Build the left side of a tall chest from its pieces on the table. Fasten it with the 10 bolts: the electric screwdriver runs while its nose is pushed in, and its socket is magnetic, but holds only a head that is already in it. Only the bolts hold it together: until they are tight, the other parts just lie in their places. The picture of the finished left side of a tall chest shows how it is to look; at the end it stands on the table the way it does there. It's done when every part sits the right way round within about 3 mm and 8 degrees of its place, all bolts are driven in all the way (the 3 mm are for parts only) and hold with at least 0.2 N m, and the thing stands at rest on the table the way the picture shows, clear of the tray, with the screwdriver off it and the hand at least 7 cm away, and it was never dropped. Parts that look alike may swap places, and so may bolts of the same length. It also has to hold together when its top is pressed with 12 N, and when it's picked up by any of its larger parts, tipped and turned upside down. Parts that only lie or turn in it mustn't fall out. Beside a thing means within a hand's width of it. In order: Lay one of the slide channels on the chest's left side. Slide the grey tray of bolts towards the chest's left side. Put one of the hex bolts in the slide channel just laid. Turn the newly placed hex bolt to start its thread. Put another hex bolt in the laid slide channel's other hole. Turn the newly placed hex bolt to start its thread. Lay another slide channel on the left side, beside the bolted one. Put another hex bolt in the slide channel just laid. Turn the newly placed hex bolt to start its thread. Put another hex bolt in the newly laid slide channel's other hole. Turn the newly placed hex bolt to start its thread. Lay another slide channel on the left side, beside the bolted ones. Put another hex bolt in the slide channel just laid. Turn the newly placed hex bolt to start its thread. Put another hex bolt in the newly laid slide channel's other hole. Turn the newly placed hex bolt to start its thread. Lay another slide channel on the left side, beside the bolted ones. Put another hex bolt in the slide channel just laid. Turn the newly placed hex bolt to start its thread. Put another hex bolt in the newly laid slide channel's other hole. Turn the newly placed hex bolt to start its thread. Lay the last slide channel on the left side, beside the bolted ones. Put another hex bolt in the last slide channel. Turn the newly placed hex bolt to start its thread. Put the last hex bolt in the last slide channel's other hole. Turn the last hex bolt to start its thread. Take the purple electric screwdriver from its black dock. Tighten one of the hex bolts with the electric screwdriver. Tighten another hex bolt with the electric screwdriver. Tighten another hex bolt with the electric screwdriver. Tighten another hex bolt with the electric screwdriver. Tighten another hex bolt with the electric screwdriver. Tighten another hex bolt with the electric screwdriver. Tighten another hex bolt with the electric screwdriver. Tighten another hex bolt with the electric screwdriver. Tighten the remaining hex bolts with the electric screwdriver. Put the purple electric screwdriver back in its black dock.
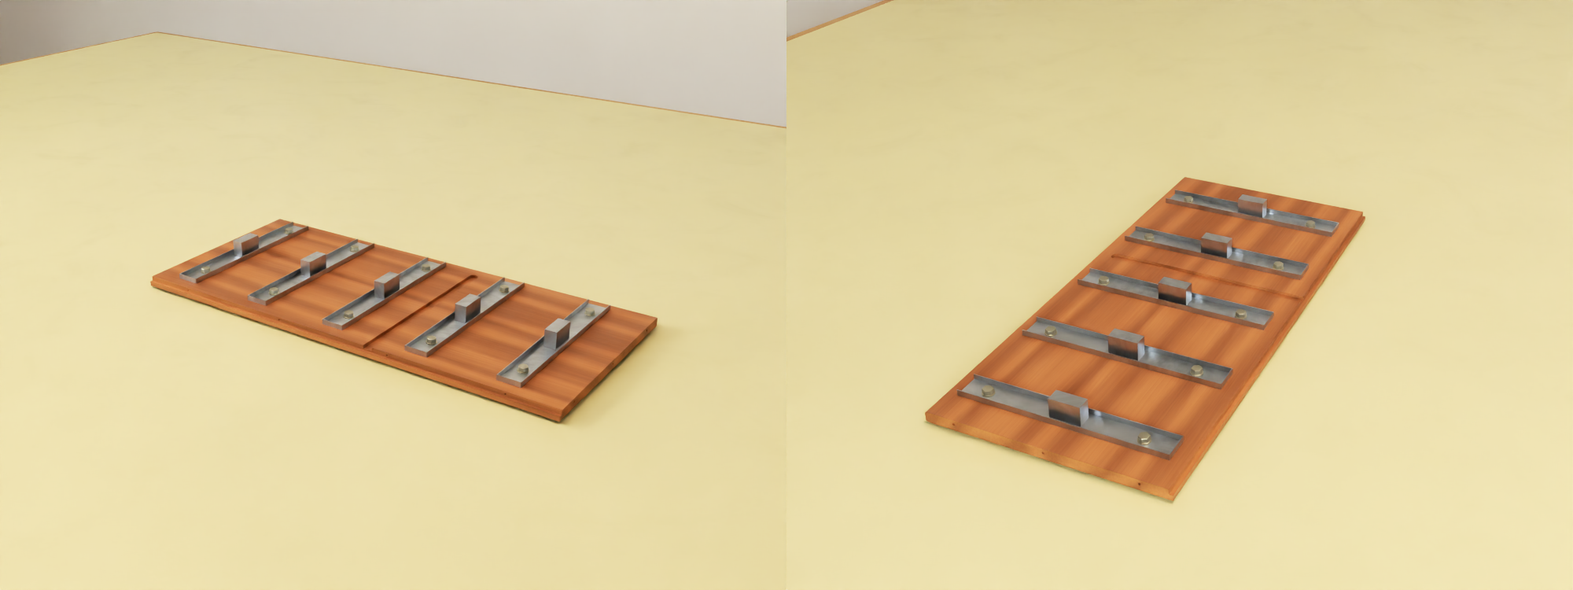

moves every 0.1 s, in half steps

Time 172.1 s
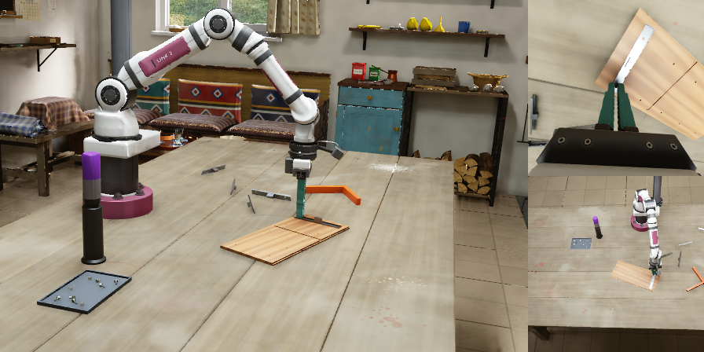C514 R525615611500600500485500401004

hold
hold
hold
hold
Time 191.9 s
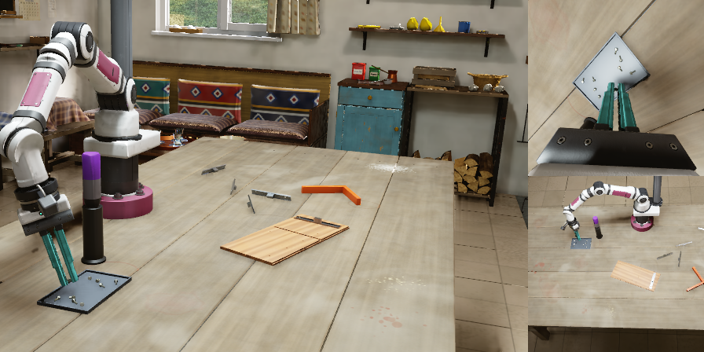C514 R419613501530595506415529456006

R500494500477460458500
R502494499474462462500
R501496497469462462500
R501496497467464461500
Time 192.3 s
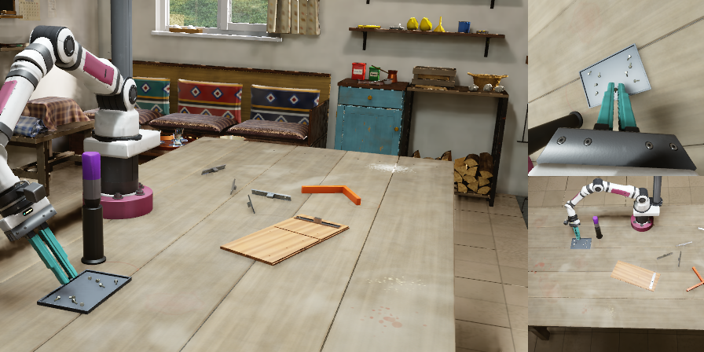C514 R419612501556583499443537427006

R502496499464466460500
R503496501460466460500
R504496500455468460500
R505500497456472462500
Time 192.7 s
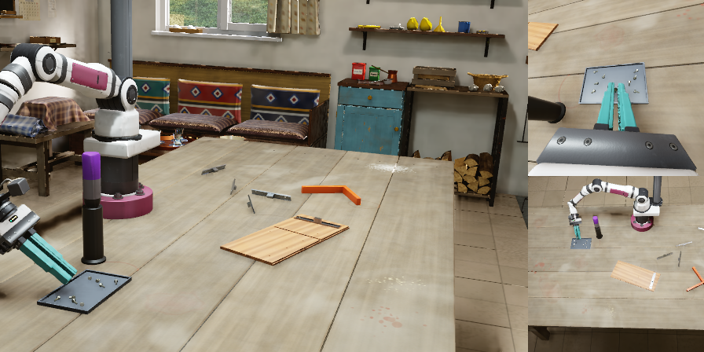C514 R420612501579561493473523407006

R504502498458476465500
R502504499460482471500
R500506500468488476500
R501506502479494486500
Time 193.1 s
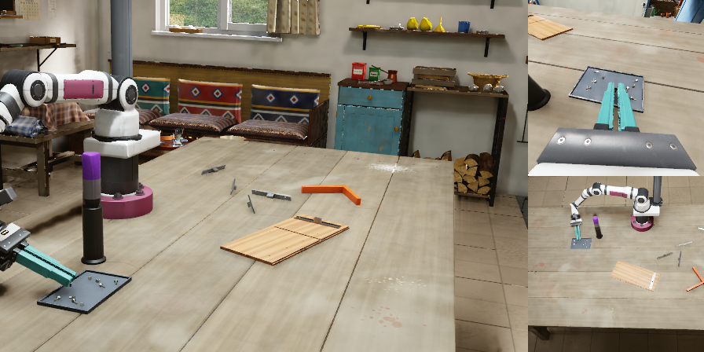C514 R420613500590542489487502401006

R500502500490498494500
hold
hold
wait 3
R501502502
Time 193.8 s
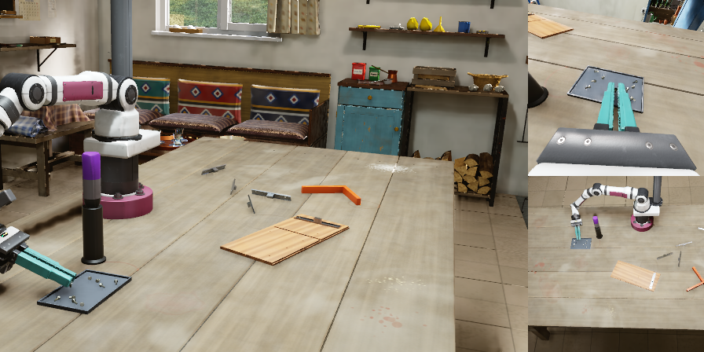C514 R420613500591540489488499401006

R501504502
R503506501
R502506499
R500504500
